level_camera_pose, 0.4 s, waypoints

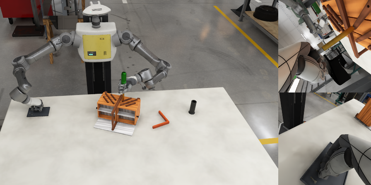R -682 1327 1500, -14 98 17, 94 8 34, 0, tips 19 45 122, 20 57 123, 7 47 75, -11 45 66. L -67 1059 1387, -30 9 -95, 95 -9 -31, 0, tips 23 -65 115, 22 -42 71, 6 -40 72, -11 -39 65. Base. Camera 1333, 3 60 80, 100 -5 0
R330832625486598517594508534000t500500500i500500500m500500500r500500500 L483765597470509405595491469000t500500500i500500500m500500500r500500500 B500500500

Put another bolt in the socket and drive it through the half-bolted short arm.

Rt499502499i500499500 L483764597470511405595491469000t502494495i500493490m501490492r499492495
